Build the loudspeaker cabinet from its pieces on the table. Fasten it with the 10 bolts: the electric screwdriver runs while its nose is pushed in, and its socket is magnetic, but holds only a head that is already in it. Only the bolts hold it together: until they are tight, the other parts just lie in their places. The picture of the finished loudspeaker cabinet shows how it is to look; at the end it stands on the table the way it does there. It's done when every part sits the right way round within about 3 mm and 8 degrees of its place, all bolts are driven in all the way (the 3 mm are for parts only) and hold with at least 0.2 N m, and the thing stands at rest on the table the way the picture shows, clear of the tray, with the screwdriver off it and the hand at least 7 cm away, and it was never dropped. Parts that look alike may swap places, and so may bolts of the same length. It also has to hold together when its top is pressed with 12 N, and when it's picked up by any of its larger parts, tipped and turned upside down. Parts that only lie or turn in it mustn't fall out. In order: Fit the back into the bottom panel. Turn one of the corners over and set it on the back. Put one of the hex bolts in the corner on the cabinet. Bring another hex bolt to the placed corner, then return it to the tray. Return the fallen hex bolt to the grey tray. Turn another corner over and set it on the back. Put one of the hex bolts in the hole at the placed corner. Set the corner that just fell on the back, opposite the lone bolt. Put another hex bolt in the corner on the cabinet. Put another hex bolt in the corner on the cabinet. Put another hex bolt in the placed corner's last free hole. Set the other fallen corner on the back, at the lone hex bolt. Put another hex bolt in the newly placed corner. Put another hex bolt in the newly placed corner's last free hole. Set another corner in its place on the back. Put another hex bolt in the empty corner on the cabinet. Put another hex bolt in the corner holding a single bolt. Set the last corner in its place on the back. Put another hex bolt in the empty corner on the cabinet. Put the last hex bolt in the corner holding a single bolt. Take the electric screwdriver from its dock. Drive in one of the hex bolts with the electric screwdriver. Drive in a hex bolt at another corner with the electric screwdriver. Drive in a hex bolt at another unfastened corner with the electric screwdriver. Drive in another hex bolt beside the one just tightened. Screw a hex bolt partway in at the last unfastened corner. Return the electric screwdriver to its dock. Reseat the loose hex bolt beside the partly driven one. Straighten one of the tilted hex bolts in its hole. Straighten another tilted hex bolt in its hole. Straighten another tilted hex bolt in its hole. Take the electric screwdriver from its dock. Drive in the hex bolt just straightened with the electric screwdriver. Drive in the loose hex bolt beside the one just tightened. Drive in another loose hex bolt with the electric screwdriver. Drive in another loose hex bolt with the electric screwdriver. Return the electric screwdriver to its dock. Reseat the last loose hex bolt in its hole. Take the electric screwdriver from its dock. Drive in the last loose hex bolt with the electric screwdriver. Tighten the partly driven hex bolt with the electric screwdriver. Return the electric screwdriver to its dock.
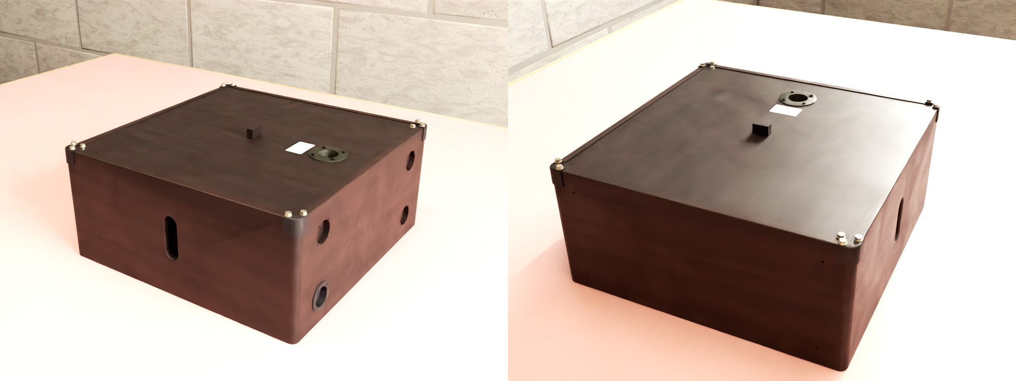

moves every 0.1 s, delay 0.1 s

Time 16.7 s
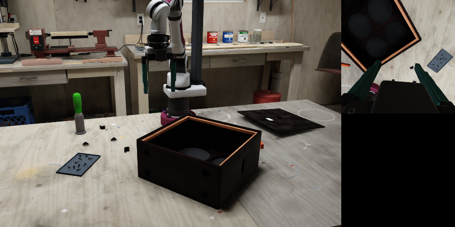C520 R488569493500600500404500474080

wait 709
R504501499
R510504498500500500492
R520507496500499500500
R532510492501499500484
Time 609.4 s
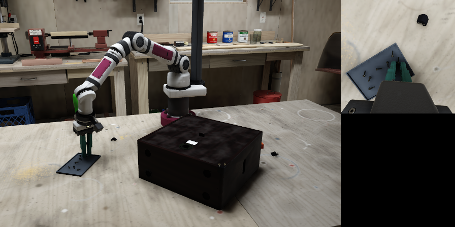C520 R417635506489599513576500565010

R500504500
R500504500
R500503500
R500500500
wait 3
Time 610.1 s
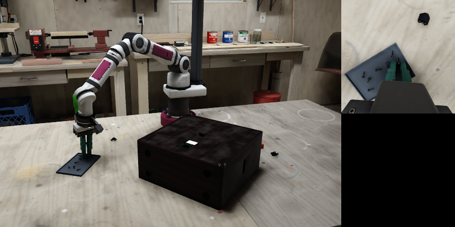C520 R417636506489599513576500565010

hold
hold
R500500500500500500490
hold
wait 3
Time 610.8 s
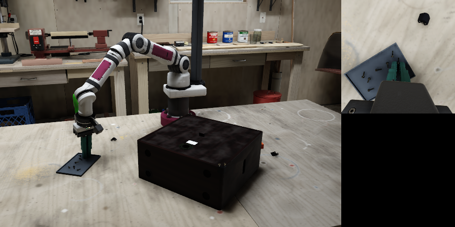C520 R417636506489599513576500565006

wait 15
R500499500
R500497500
R500493500
R500488501
R501483500
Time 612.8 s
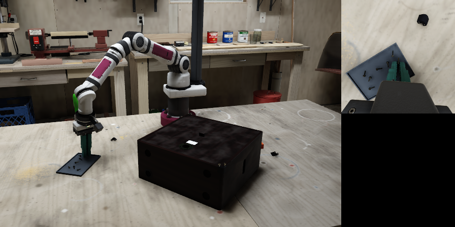C520 R417634506489599513576500565006

R504477497499500498500
R509472493498499497500
R518467488497498495500
R526464483495498492500
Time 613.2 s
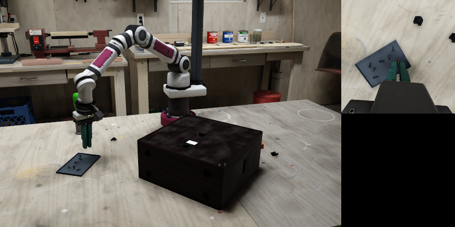C520 R420623504492599511575499566006

R533464479494497490500
R539467476493497489500
R543472474491497488500
R545475473490497487500
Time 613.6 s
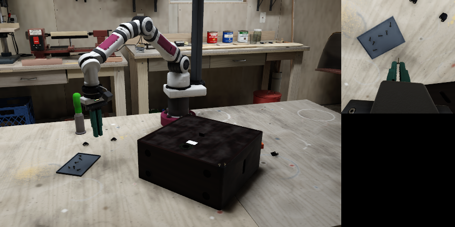C520 R435608495505600501572496569006

R547477471490497487500
R549479469490497487500
R550480468489497487500
R550481468488498487500
